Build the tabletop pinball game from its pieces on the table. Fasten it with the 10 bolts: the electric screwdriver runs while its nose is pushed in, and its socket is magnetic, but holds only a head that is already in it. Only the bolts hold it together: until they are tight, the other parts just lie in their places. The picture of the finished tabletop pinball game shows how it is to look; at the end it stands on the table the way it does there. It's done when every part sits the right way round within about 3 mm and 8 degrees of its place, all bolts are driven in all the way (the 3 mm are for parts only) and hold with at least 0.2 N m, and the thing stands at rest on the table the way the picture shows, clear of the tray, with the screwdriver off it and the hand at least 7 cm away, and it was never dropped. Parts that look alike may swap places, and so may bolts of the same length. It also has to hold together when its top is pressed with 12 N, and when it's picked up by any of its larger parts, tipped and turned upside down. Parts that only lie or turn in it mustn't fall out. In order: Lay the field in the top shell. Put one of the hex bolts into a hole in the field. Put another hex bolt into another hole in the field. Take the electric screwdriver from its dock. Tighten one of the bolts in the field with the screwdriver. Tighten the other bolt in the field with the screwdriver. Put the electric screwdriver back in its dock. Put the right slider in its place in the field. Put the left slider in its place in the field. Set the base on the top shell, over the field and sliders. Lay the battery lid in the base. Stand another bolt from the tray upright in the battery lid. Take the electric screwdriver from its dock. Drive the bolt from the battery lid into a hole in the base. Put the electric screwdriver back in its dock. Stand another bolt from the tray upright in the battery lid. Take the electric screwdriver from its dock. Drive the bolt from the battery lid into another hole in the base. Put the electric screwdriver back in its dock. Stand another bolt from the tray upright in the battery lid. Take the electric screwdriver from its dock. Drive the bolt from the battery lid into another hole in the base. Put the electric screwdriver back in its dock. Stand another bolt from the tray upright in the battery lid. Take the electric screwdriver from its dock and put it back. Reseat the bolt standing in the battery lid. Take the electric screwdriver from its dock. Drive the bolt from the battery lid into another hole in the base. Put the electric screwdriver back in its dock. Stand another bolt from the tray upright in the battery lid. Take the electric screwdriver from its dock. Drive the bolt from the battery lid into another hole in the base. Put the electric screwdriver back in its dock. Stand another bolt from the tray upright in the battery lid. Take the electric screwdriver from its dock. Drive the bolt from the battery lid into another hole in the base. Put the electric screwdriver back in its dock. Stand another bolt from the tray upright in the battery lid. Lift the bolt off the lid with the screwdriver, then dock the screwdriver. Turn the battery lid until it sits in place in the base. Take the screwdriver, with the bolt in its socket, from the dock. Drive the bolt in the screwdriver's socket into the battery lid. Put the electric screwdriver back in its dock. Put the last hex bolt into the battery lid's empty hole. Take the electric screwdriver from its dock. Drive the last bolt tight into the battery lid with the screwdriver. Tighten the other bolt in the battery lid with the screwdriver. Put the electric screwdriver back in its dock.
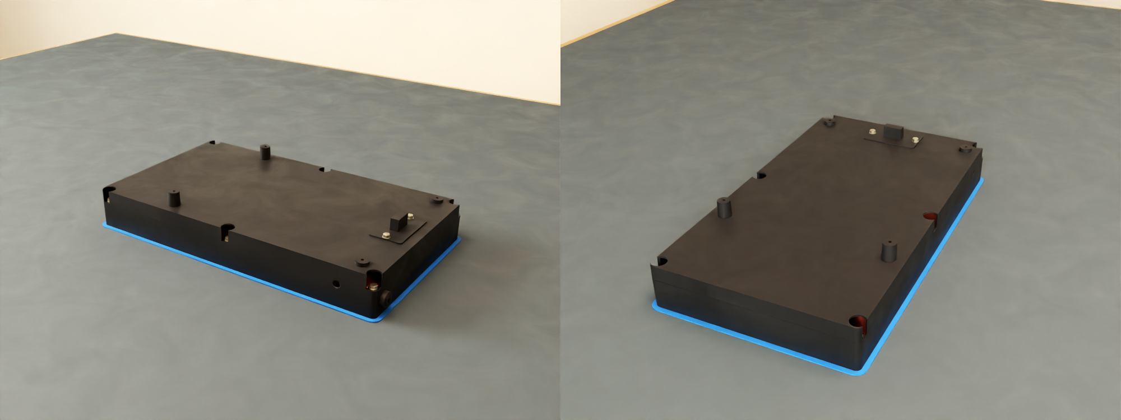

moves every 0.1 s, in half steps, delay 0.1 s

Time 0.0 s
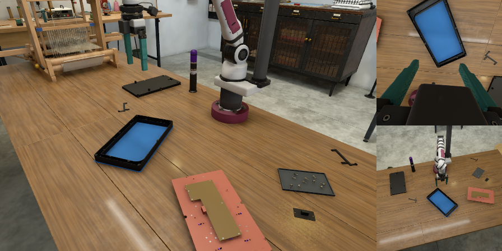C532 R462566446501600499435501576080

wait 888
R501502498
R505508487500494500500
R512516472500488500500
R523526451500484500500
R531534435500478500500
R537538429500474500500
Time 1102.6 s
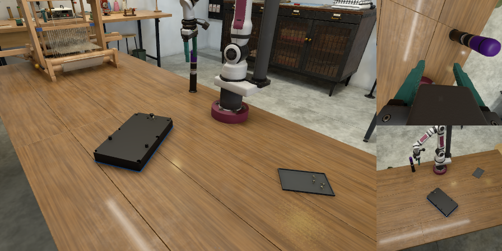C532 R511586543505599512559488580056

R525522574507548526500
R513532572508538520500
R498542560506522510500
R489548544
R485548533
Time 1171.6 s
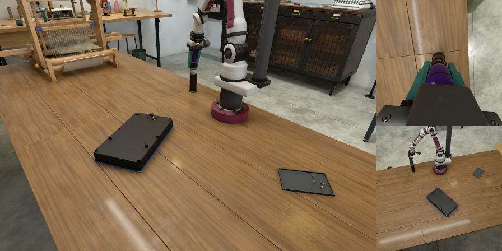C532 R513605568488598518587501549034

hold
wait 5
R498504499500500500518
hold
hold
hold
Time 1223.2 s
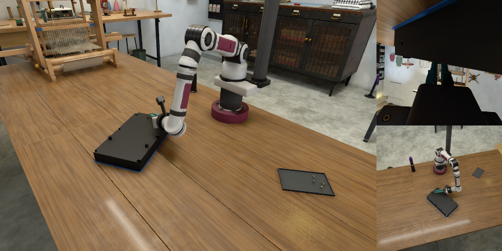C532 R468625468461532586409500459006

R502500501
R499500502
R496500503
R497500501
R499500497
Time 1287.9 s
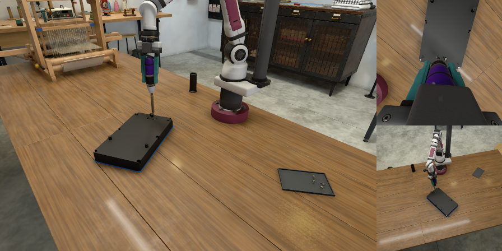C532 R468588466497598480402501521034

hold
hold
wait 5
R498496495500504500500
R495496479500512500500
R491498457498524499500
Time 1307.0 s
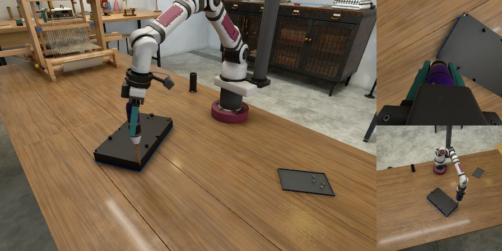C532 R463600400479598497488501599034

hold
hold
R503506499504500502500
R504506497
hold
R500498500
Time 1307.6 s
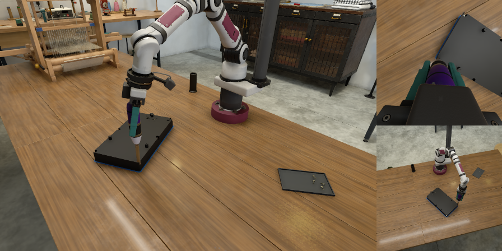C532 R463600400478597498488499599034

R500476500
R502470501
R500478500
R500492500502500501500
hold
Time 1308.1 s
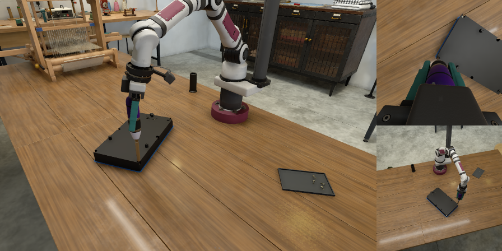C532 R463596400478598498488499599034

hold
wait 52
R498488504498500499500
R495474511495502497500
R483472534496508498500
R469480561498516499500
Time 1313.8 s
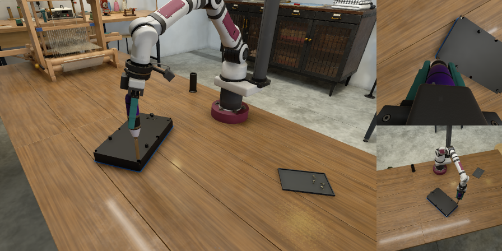C532 R463593401479598497489501599034

R461484581500520500500
R457482593503522499500
R461480597503524499500
R467482600502524501500
R471482600502524501500
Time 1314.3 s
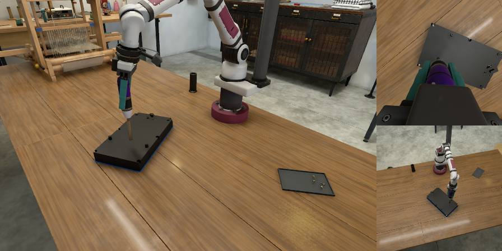C532 R453588422479598500507502600034

R473482601503524499500
R477484603503524499500
R485486604502526501500
R489486605500526500500
R490486603501524498500
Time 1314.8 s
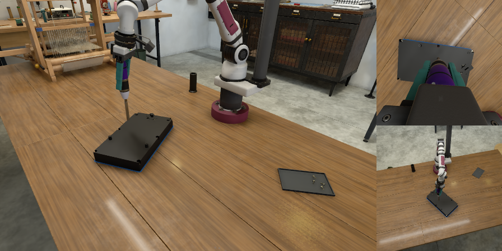C532 R447584450479598505529502596034

R496486604503524499500
R502486605504526502500
R511488602503526499500
R516488600503526499500
R520486600503526499500
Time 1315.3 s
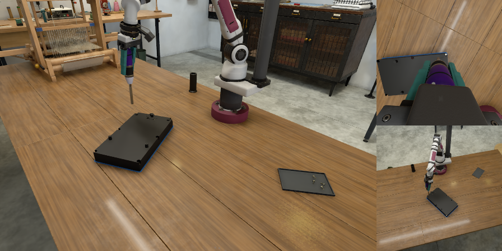C532 R447581478481598509550502586034

R523484600503526499500
R526484599501526498500
R529486600501528498500
R536486601503528499500
R541486600503528499500
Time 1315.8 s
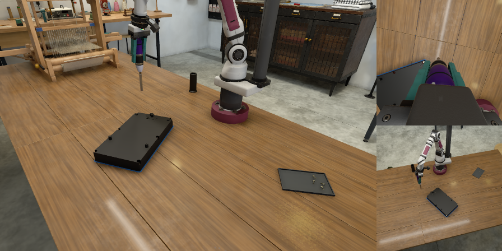C532 R454578505484598513570502571034

R547488596503528499500
R551488594503528499500
R553488590503528499500
R557492586502528496500
R563492584502530496500
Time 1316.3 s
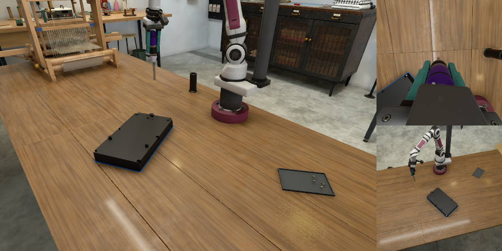C532 R467575530487598517586502551034

R568490582503530499500
R575490577503530499500
R579494570504532497500
R582496564502532496500
R584496559501532498500
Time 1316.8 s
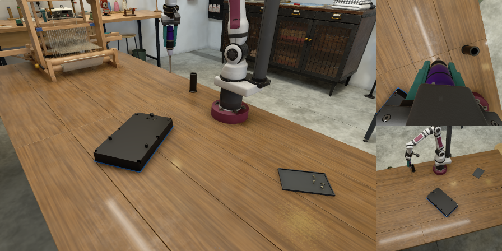C532 R486573551493598520597502525034

R587494554501534498500
R591492551502534496500
R581504544502530496500
R568520535501524498500
R543538522501516498500
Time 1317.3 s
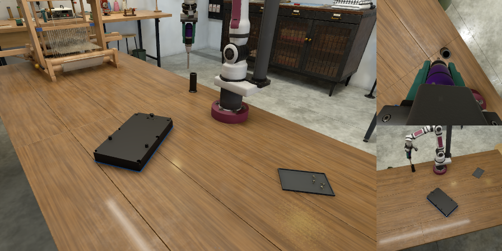C532 R509573565499598521600502496034

R517552506
R501564498
R496572498
R496570498
R496564498
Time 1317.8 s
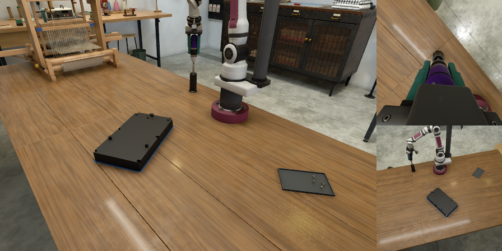C532 R514588567502598521599501489034

R498552499
R502538501
R502522501
hold
hold
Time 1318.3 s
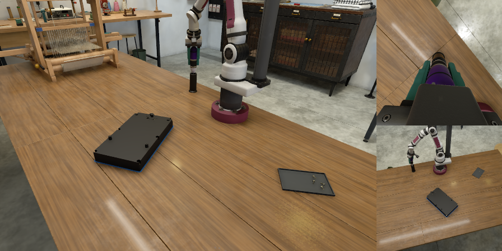C532 R514601568501598521599501489034

R500498500
hold
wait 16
R500504500
R500508500
R500512500
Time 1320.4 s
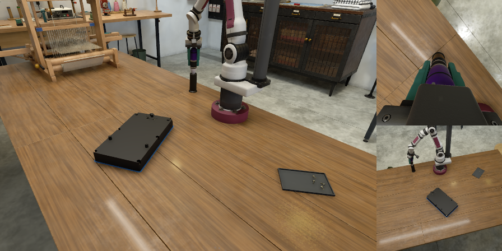C532 R514602568501598521599501489034

R500512500
R500508500
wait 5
R499502502502500501518
hold
hold
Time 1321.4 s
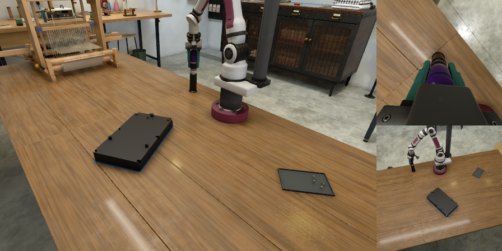C532 R514605568501598521599501489034

hold
hold
hold
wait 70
R499496497
R498486490
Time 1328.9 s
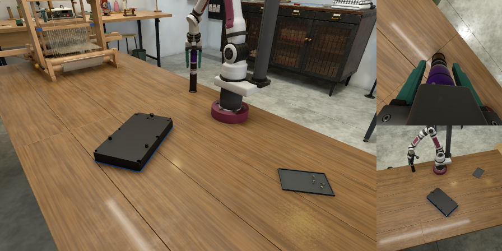C532 R514605568501598521599501489052

R497472480
R497454462
R493442444498498499500
R473452434498490499500
R453472429498480499460
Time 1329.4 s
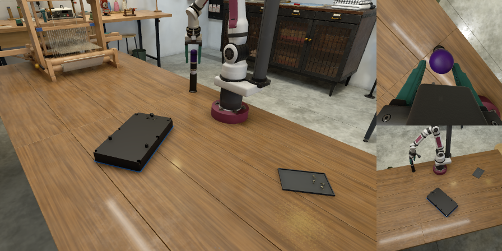C532 R513595560501598522599501490052

R435494426496470500460
R424510425496462500460
R422518424496460500464
R426520426495460502500
R432518422495462502500
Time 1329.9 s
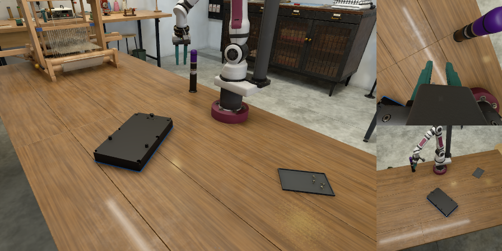C532 R496593540497598521598500518018

R439516417495462502500
R447516410495462502500
R455520403495464502500
R464518399495464502500
R474516397495464502500
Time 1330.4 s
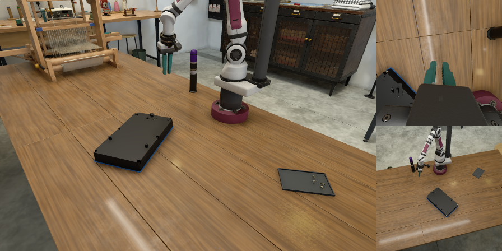C532 R480598518491598517587500550011

R479516397496466500500
R484516395494466499500
R491514394494466499500
R498512395496468500500
R500514394496468500500
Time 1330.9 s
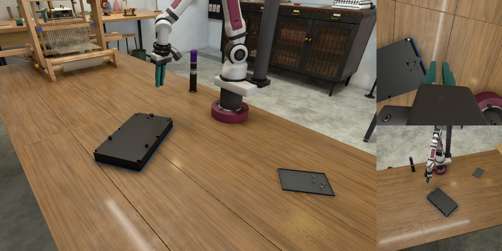C532 R475602490487598512566500575011

R505520395495468497500
R514522397495468497500
R523520399496468498500
R527518399496468498500
R531516397495470497500
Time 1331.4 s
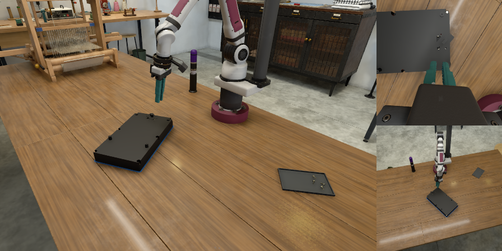C532 R477607463485599507542500591011

R538514400495470497500
R546512402496470498500
R553514406496470498500
R557516410496470498500
R564516411497470496500
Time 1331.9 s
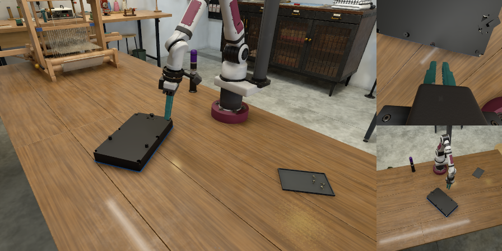C532 R488611436485599502516500599011

R567514409497470496500
R572514413497472496500
R577516420497472496500
R581516425497472496500
R584514428497472496500
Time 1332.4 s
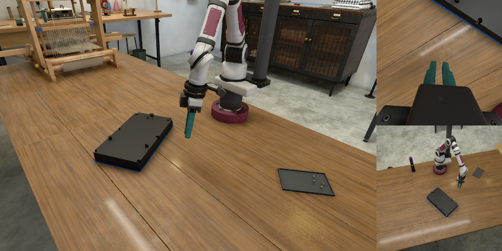C532 R506615413486599499489499599011

R587514439497472496500
R592516448497470496500
R593516451498472495500
R594516449500472496500
R595514454499472497500
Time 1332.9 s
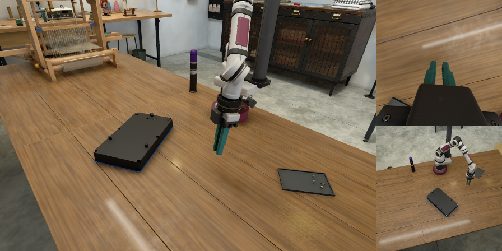C532 R529618397489599496464500593011

R597512464497472496500
R600514471498474495500
R600516475500474496500
R600514480499472497500
R602510485499474497500
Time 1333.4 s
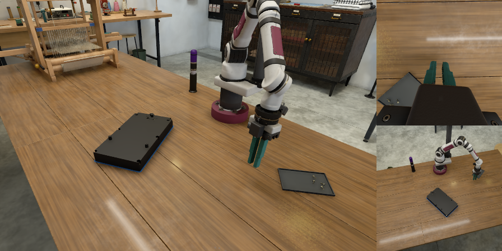C532 R555622387491599494442500581011

R605510489502474496500
R606514491502474496500
R607516501499474497500
R605516509499474497500
R599518513502474496500
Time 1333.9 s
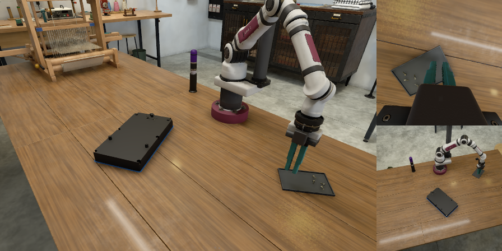C532 R583625385493600493424500565011

R587522511502478496500
R557532507499486497500
R527536505499492497500
R508524502
hold
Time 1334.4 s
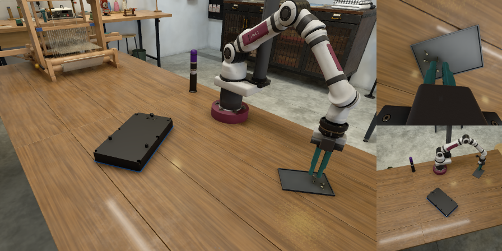C532 R601632387495600492414500552011

hold
hold
hold
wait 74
R502506501500498500500
R504518502500496500500
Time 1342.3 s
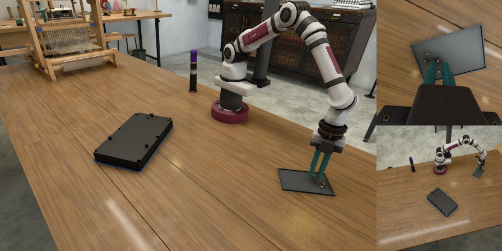C532 R602633387496600492414501551011

R504524502500494500500
R504520502
R502512501
R500506500
hold
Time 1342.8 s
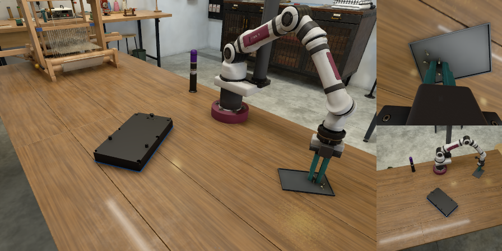C532 R602638387496600492412501548011

hold
R500504500500500500489
hold
hold
hold
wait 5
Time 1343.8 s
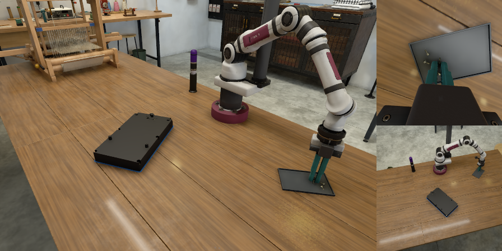C532 R602638387497600492412501548006

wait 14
R497496501
R496480500
R480468499504500505500
R449470494512496511500
R419476492517494515500
R402478495520494517500
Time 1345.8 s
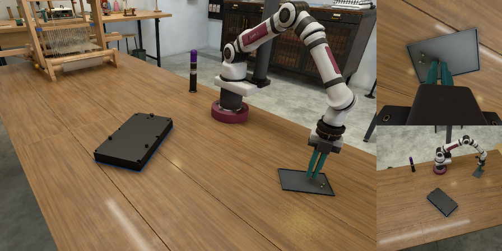C532 R597632387494600496412496547006

R396480501524492519500
R393482508525492517500
R390484513526492515500
R390482518526492515500
R392480521526492515500
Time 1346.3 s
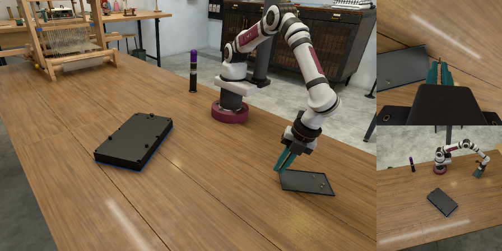C532 R569627388480597516411475537006

R394482527528492515500
R398486533530492511500
R401486535529492510500
R402488537529492508500
R399488540530490507500
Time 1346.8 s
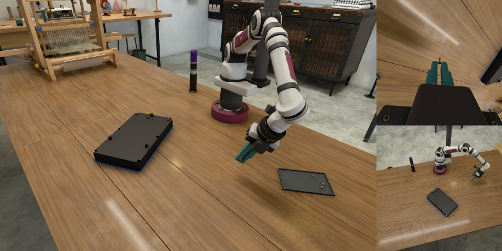C532 R541622395469588537411459523006

R399488547531490505500
R405490557531492505500
R410492562532492503500
R407492563531490500500
R406492564532490499500
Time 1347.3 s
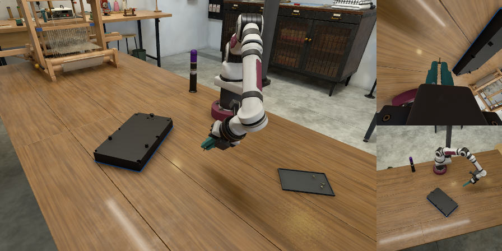C532 R515619409464573557411454503006

R409492568533490497500
R414492571531490496500
R421492574530490493500
R427492577531490491500
R432492580531490489500
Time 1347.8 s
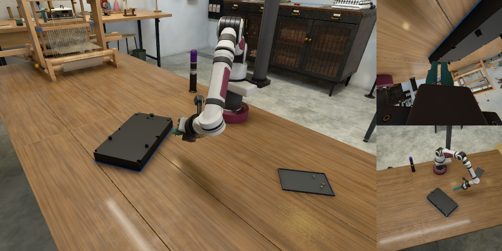C532 R491617428462557573410461483006

R438492585530490486500
R444490588530490486500
R450490589529490483500
R455492592528490481500
R462500591526490480500
